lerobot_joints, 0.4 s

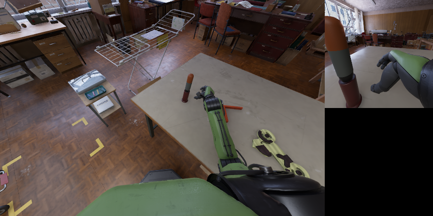R joints 10 22 104 -54 66, 615 -301 844, 59 24 -77, 64 -73 25, 61, tips 15 9 124, 24 85 126, 6 85 125, -10 40 66. Torso joints 638. Base. Head -5 54. Camera 123 -7 1384, 59 -5 -81, -9 -100 0
{"j1.pos": 10.1, "j2.pos": 21.8, "j3.pos": 103.5, "j4.pos": -54.4, "j5.pos": 65.8, "grip.pos": 63, "thumb_x.pos": 14.9, "thumb_y.pos": 8.9, "thumb_z.pos": 124.3, "index_x.pos": 23.9, "index_y.pos": 85.1, "index_z.pos": 125.5, "middle_x.pos": 5.9, "middle_y.pos": 84.5, "middle_z.pos": 125.0, "ring_x.pos": -10.0, "ring_y.pos": 40.2, "ring_z.pos": 66.1, "t1.pos": 638.1, "forward.pos": 0.0, "left.pos": 0.0, "turn_left.pos": 0.0, "pan.pos": -4.9, "tilt.pos": 53.9}

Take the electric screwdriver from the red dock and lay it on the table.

{"j1.pos": 6.0, "j2.pos": 22.9, "j3.pos": 104.5, "j4.pos": -41.9, "j5.pos": 80.9, "grip.pos": 65, "thumb_x.pos": 15.0, "thumb_y.pos": 8.1, "thumb_z.pos": 124.3, "index_x.pos": 24.0, "index_y.pos": 85.4, "index_z.pos": 125.5, "middle_x.pos": 5.9, "middle_y.pos": 84.8, "middle_z.pos": 125.0, "ring_x.pos": -9.9, "ring_y.pos": 40.2, "ring_z.pos": 66.4, "t1.pos": 638.1, "forward.pos": 0.0, "left.pos": 0.0, "turn_left.pos": 0.0, "pan.pos": -5.0, "tilt.pos": 53.9}
